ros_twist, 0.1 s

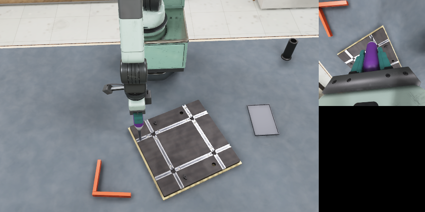R 400 -72 186, 0 0 -100, -100 -4 0, 34. Camera 1001 -31 1071, -58 3 -81, 5 100 0

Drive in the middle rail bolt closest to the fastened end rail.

twist: {linear: {x: -0.001, y: 0.064, z: 0.092}, angular: {x: 0.00, y: 0.00, z: 0.00}}
gripper: {position: 0.025}
